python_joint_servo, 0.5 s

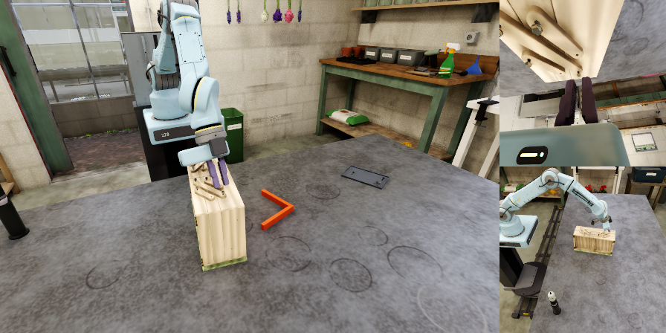R joints -6 54 -12 72 17 36 -31, 778 7 209, 43 6 -90, -7 100 3, 10. Torso joints 579. Base. Camera 1272 -138 521, -81 35 -48, 41 91 -2
arm.servo_j([-0.108, 0.948, -0.218, 1.259, 0.293, 0.625, -0.549])
arm.gripper.move(0.010)
torso.move(0.579)
base.move(0.000, 0.000, 0.000)

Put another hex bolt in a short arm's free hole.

arm.servo_j([-0.114, 0.915, -0.236, 1.239, 0.261, 0.689, -0.547])
